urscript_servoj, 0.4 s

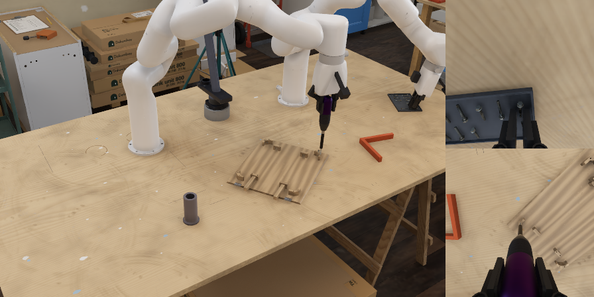R joints 34 28 20 83 -9 70 68, 454 130 215, 0 1 -100, -23 -97 -1, 35. L joints -10 36 -43 111 28 61 -16, 377 683 34, -16 -21 -97, 79 -62 0, 7. Camera 1516 -924 983, -71 45 -54, 53 85 0
servoj([0.5891, 0.4933, 0.3539, 1.4475, -0.1656, 1.2244, 1.1875]) # right
rq_move(155) # right
servoj([-0.1772, 0.6336, -0.7449, 1.9303, 0.4931, 1.0577, -0.2846]) # left
rq_move(235) # left

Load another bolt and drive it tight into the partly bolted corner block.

servoj([0.5862, 0.4896, 0.3536, 1.4608, -0.1649, 1.2144, 1.1865]) # right
rq_move(254) # right
servoj([-0.1789, 0.6404, -0.7401, 1.9291, 0.4970, 1.0533, -0.2845]) # left
rq_move(229) # left
